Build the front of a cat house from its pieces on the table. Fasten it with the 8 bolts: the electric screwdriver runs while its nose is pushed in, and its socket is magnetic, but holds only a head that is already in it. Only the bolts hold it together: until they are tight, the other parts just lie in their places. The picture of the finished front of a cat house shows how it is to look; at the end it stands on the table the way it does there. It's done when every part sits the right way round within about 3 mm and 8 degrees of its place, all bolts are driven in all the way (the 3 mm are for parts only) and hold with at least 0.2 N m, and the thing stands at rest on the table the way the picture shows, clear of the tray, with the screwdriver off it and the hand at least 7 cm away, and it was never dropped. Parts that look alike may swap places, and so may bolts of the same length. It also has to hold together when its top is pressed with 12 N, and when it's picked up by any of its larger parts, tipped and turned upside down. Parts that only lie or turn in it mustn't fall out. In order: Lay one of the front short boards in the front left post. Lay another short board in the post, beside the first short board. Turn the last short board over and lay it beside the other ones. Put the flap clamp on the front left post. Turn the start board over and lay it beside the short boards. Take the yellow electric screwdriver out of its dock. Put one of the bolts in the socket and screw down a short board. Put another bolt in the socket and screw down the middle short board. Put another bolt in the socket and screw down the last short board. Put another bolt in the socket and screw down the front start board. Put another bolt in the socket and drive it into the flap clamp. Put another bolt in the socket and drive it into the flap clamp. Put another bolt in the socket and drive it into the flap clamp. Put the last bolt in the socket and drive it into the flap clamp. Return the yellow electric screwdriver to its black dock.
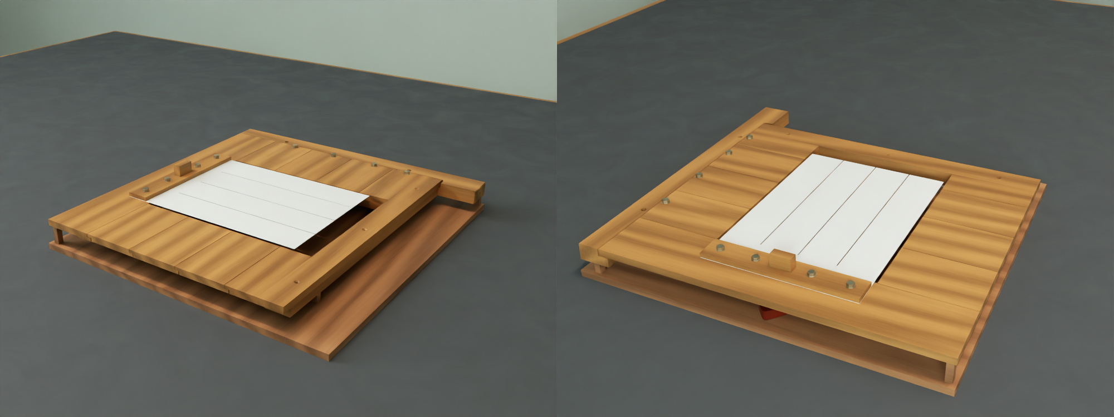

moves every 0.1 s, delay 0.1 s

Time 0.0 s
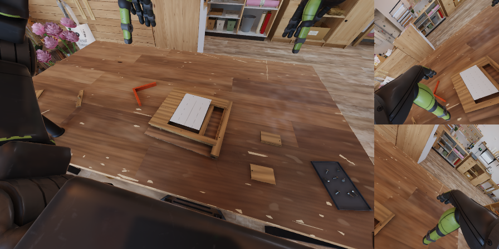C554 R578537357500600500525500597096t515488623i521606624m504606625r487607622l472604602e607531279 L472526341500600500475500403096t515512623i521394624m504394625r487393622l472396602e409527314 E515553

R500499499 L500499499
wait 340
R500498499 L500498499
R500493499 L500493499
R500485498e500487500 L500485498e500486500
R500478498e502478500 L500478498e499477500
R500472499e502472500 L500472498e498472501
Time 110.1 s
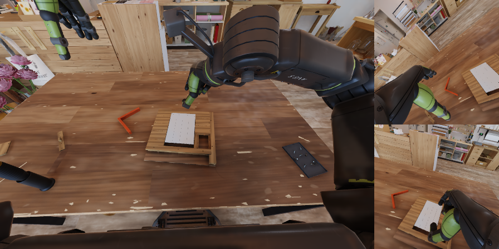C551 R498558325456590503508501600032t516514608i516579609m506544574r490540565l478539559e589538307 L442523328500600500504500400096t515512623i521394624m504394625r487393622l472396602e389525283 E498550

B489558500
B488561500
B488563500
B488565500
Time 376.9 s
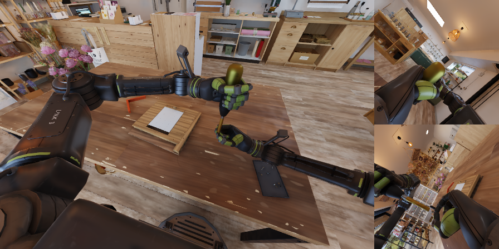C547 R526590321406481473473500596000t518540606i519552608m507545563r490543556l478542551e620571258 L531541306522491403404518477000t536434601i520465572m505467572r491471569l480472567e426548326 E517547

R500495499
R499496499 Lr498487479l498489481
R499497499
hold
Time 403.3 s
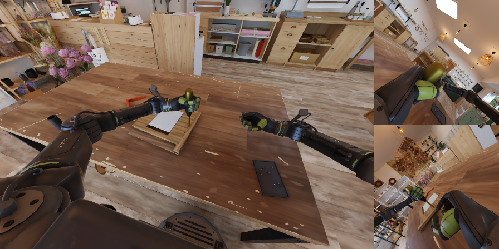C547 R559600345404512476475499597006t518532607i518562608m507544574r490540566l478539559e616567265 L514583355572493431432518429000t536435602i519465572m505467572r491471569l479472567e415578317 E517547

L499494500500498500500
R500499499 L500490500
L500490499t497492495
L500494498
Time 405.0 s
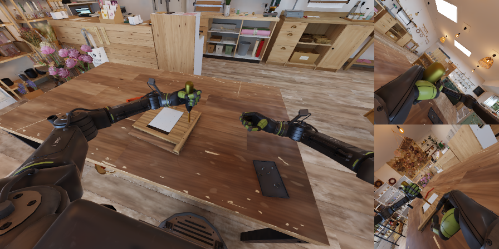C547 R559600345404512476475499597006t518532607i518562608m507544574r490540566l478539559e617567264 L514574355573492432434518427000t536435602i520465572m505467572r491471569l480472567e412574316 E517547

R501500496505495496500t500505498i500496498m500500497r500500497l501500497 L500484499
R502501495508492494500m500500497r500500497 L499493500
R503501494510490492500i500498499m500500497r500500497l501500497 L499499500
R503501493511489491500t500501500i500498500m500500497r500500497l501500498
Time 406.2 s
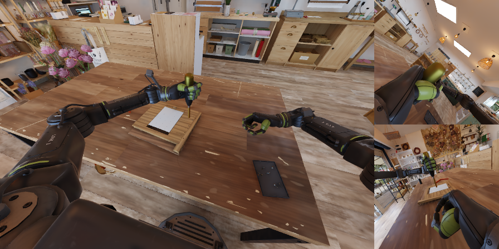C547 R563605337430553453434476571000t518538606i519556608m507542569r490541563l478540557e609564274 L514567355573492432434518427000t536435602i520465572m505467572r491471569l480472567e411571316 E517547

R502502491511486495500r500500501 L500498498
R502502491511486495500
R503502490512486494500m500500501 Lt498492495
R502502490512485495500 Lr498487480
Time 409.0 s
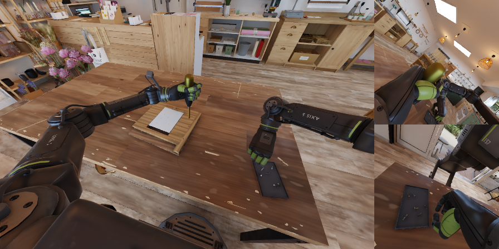C547 R576620312511599496452502412000t518537607i519557608m506543574r490540566l479539560e609548275 L514567355573492432434518427000t536435602i520465572m505467572r491471569l480472567e411571316 E517547

R504503489503482498500
R505504489502482498500
R505505489502481498500
R505505490502481498500
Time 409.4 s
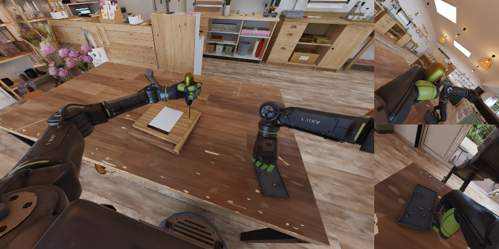C547 R578621308514599504478507403000t518537607i519557608m506543574r490540566l479539560e610546274 L514567355573492432434518427000t536435602i520465572m505467572r491471569l480472567e411571316 E517547

R504504490501482498500
R504504490501483498500
R503506491501485498500
R503509493501488498500
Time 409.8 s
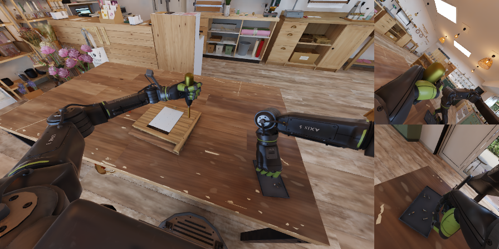C547 R580624305515598510506510401000t518537607i519557608m506543574r490540566l479539560e611545273 L514567355573492432434518427000t536435602i520465572m505467572r491471569l480472567e411571316 E517547

R502510495500492499500
R501508497 Lt497493496
R500504498500499500500
Lr498487480
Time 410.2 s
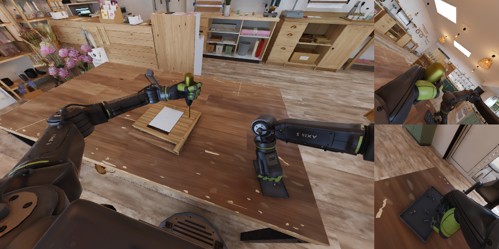C547 R581628303515598513518510402000t518537607i519557608m506543574r490540566l479539560e611547273 L514567355573492432434518427000t536435602i520465572m505467572r491471569l480472567e411571316 E517547

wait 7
Ll498489481
hold
hold
hold
Lm500489481
Lr499487480l499488481
hold
R501500499
R505503499500499500500
R509507500 Lt498493496
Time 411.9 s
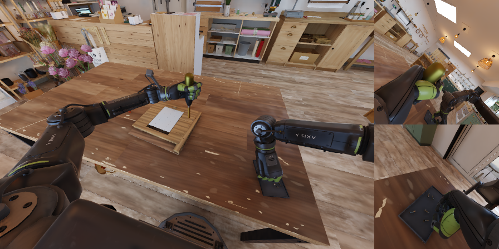C547 R581628303515598513518510402000t518537607i519557608m506543574r490540566l479539560e611547273 L514567355573492432434518427000t536435602i520465572m506467572r491471569l480472567e411571316 E517547

R510510500500499500500
R509511500501499500500 Li501492482
R506509500501499500500
R503505499
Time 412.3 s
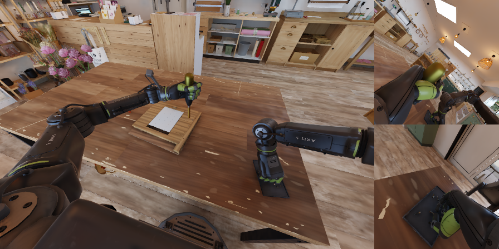C547 R584633303515598513520510403000t518537607i519557608m506543574r490540566l479539560e612549272 L514567355573492432434518427000t537435602i520465572m506467572r491471569l480472567e411571316 E517547

hold
hold
hold
Li502492482
Re501506499
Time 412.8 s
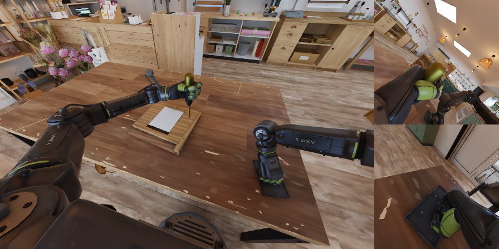C547 R585634303515598513520510403000t518537607i519557608m506543574r490540566l479539560e612550272 L514567355573492432434518427000t537435602i519465572m506467572r491471569l480472567e411571316 E517547

R500500499 Lm499489482
Lt497492495
hold
R500501499
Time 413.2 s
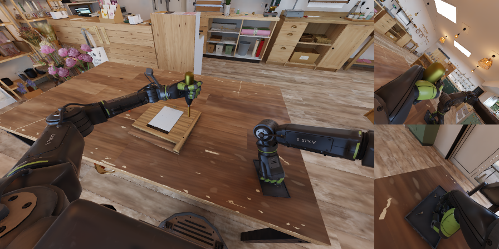C547 R585633303515598513520510403000t518537607i519557608m506543574r490540566l479539560e613550272 L514566355573492432434518427000t537435602i520465572m505467572r491471569l480472567e411570317 E517547

hold
R500501499
Ri499501501
hold
Rt500505500i500496501 Lr498487480
hold
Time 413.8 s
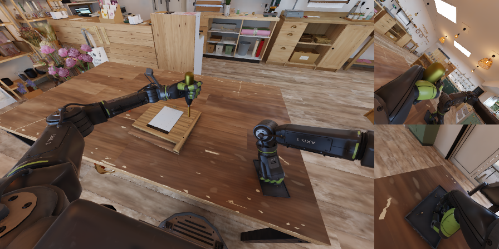C547 R585634303515598513520510403000t518537607i519556607m506543574r490540566l479539560e612550272 L514566356573492432434518427000t537435602i520465572m505467572r491471569l480472567e411570317 E517547

Ri501496501
Rt500500499i500499500 Lm500489482l498489482
Rt500503497i500497498m500500498r500500498l500500498
Rt500504497m500500497r500500497l501500497
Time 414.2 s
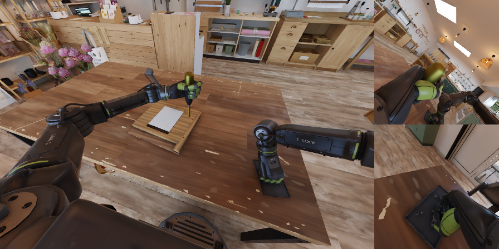C547 R585634303515598513520510403000t518540607i519553608m506543574r490540566l479539559e613550272 L514566356573492432434518427000t537435602i520465572m505467572r491471569l479472567e411570317 E517547

Rt501505497i501496498m500500497
Rm500500497r500500497l501501497
Rm500500497r500500497 Ll499489481
Rm500500497l500500498
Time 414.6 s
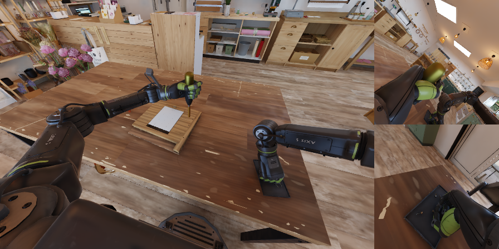C547 R585634303515598513520510403000t518540606i519553607m506544570r490540562l479539556e613551272 L514566355573492432434518427000t537435602i520465572m505467572r491471569l479472567e411570317 E517547

Rt500504498m500500497r500500497l500500498
Rm500500497l500500498 Lr499487480
Rm500500497r500500497l500501498
Rm500500497r500501498l500501498e505524493
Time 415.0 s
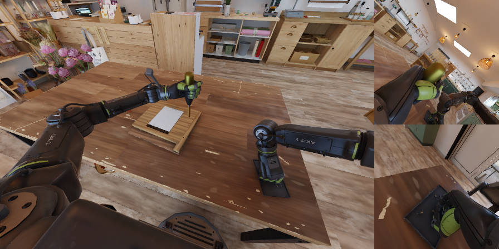C547 R585634303515598513520510403000t518540606i520553607m506544566r491540559l479540553e612551272 L514566356573492432434518427000t537435602i520465572m505467572r491471569l479472567e411570317 E517547

Rm500501498 Le501501500
Rm500501498r499501499l500501499e502511497
Rr499501499
Rm500501499l500501499
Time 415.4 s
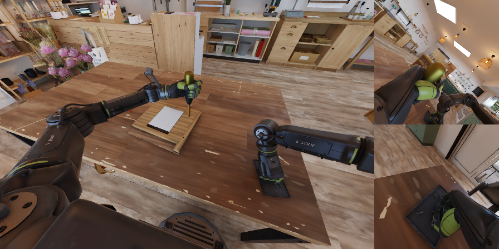C547 R585634304515598513520510403000t518540606i520553607m506545563r490541557l479541551e614555270 L514565356573492432434519427000t537435602i520465572m505467572r491471569l479472567e411570317 E517547

Rr500501499
Rr500501499
R500498498 L502494495501501500500
R500496499r500501499 L505489489502503499500
R499491500500502501500 L510481481503506497500
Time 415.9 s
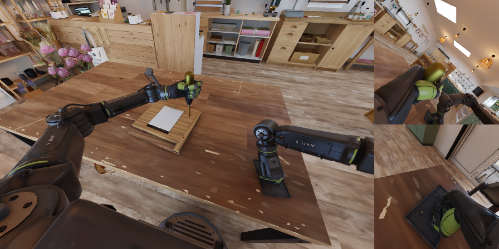C547 R585633303515598513520510403000t518540606i520553608m506545563r490542556l478542551e614556270 L514565355573492432434519427000t537435602i520465572m505467572r491471569l479472567e411571316 E517547

R497487500499504503500 L514474473503509496500
R495485501497507506500 L516469468503510496500
R493486503496510509500i500496497 L517467465502510497500
R491487504496512511500 L517465464502510498500
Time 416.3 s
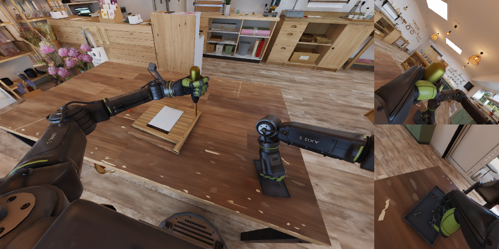C547 R583629304511599510514509401000t518540606i520553608m506545563r490543556l478542551e615555270 L519555345564490424427525436000t537435602i520465572m505467572r491471569l479472567e413569318 E517547

R490488503495513512500 L516463463501509499500e507481507
R490488503494514511500 L516463462501508501500e505471507
R490489503494514511500 L516464462500507502500e505466506
R490489503494514511500 L516465463500505503500e505463505
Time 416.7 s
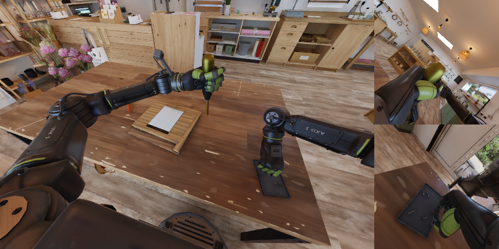C547 R579624305496600502494502400000t518541606i519553608m506545563r490543556l478542551e615555269 L525541329553489416420527447000t537435602i520465572m505467572r491471569l479472567e415561321 E517547

R490489503493515510500 L516465464500503504500e504459503
R490491503492514509500e499509501 L514468466500501505500m500489482e504459500
R490490504493514509500 L512469469500500505500i501492481e504460497
R490493502492514509500e499512500 L509479477e503469496
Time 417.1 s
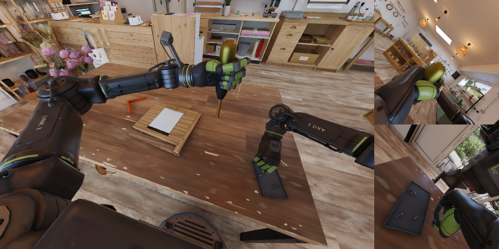C547 R574622307480598495473489404000t518541606i519553608m506545563r490543556l478542551e614559269 L532529314548491413416522451000t537435602i520465572m505467572r491471569l480472567e417548322 E517547

R490489503492514509500t501504499 L505482484501500502500e503475496
R490491504491514508500 L502491492501500502500
R490494503490514508500 Li502492481l499489480
R489491504490514508500
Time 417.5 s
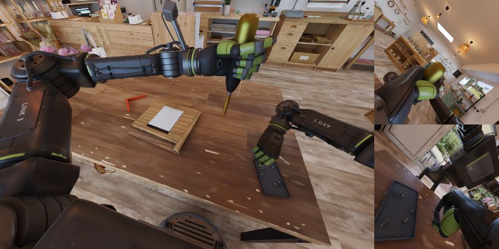C547 R569616308466593488457473414000t518541606i519553608m506545563r490543556l478542551e614560270 L535520307549492413415518451000t536435602i519465572m506467572r491471569l479472567e418535321 E517547

R490492503489514507500
R490492502489514507500i501495497
R490493502489513507500 Lr498487480
R490492503489513506500
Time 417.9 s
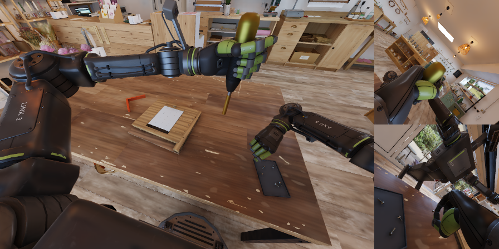C547 R564612310453586482444455431000t518541606i519553608m506545563r490543556l478542551e614564269 L535519307549492413415518451000t536435602i519465572m506467572r491471569l480472567e418535321 E517547

R490492503488513506500 L499498499501500500500
R490493503487513506500
R490493503487513506500e500505498
R490493502487512506500 Lt497493495
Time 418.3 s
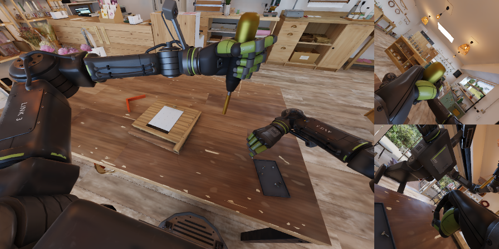C547 R559609311442578477437439452000t518541606i519553608m506545563r490543556l478542551e614567268 L535519307549492413415518451000t536435602i519465572m506467572r491471569l480472567e418535321 E517547

R490493502487512506500
R490495502487512506500
R491494502487511506500
R490493502486510505500
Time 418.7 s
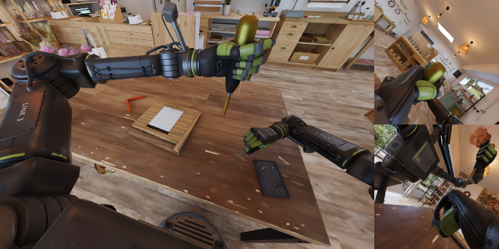C547 R555607313431567474437426477000t518541606i519553608m506545563r490543556l478542551e615570266 L535520307549492413415518451000t536434601i519465572m506467572r491471569l480472567e418535321 E517547

R490493503485510505500
R490494503485511506500
R490494502485511506500i501495496 Lt497493497
R490494501485510505500
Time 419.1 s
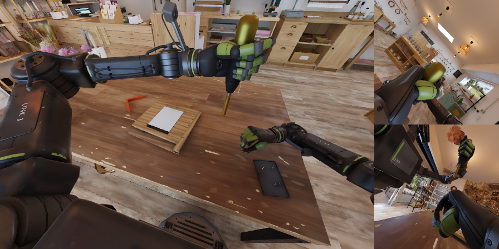C547 R550604314422555472442419504000t518541606i519553608m506545563r490543556l478542551e616573263 L535520307549492413415518451000t536434601i519465572m506467572r491471569l480472567e418535321 E517547

R490494501485509505500
R490494502485509505500t500503499
R491494502485509505500 Lt497493495r499487480
R491495502484509506500
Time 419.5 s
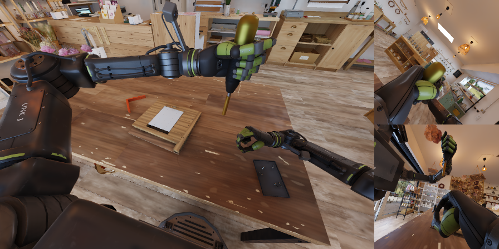C547 R546601315414542472450419530000t518541606i519553608m506545563r490543556l478542551e618575259 L535520307549492413415518451000t536435603i519465572m506467572r491471569l480472567e418535321 E517547

R490495502484508506500
R490495502484508506500
R490494502484508505500 Ll498489481
R489494502483507505500
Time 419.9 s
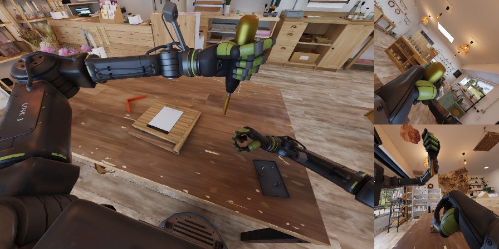C547 R542599317408528474462425554000t518541606i519553608m506545563r490543556l478542551e620577255 L535520307549492413415518451000t536435602i519465572m506467572r491471569l480472567e418535321 E517547

R490495502483507506500
R490496502484507506500e503500494 Ll499489481
R490496501484506506500 Lt498493496
R490495501484506506500
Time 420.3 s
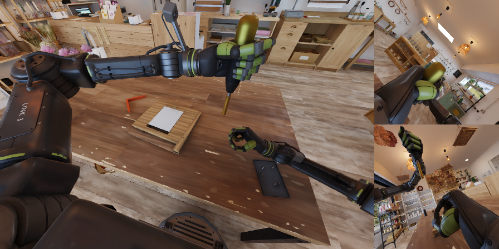C547 R537596318403514479474439575000t518541606i519553608m506545563r490543556l478542551e621578252 L535520307549492413415518451000t536435602i519465572m506467572r491471569l479472567e418535321 E517547

R490496501483506506500
R490495501483506506500
R489496501483505506500 Li502492482
R489496501483505506500
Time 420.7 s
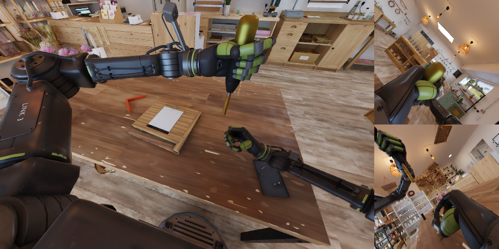C547 R533594320401501485486458590000t518541606i519553608m506545563r490543556l478542551e622579249 L535520307549492413415518451000t536435602i520465572m506467572r491471569l480472567e418535321 E517547

R489496501483505506500
R490497500483505506500
R491497500484504506500
R491495500486504506500
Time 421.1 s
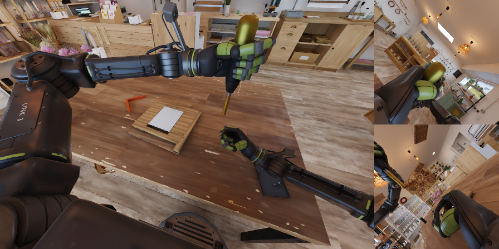C547 R529593321401489493496482598000t518541606i519553608m506545563r490543556l478542551e622581246 L535520307549492413415518451000t537435602i520465572m506467572r491471569l480472567e418535321 E517547

R492492500489503505500
R495492500493502503500
R498493500497501501500
R499496499
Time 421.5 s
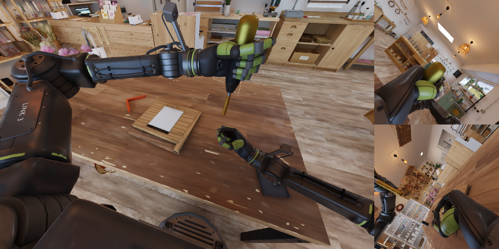C547 R526590322402481500501498600000t518541606i519553608m506545563r490543556l478542551e622584244 L535520307549492413415518451000t537435602i520465572m506467572r491471569l480472567e418535321 E517547

R499497499
hold
R499499499500500500500
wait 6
Rt500502499
Lr498487480
hold
hold
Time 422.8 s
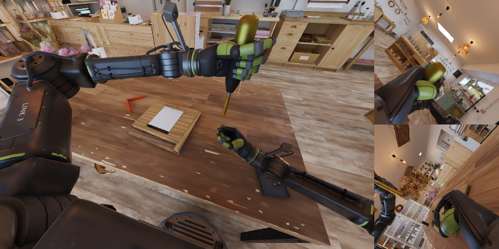C547 R526589322402481501501499600000t518541606i519553608m506545563r490543556l478542551e622584244 L535520307549492413415518451000t537435602i520465572m506467572r491471569l479472567e418535321 E517547

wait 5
Rt500504498i501496498 L500499499
R500499499500498500500 L500503499
R500499500501496500500 L500508499t497493496
R500499500501493500500 L499516499
R499499500502489501500 L499524500
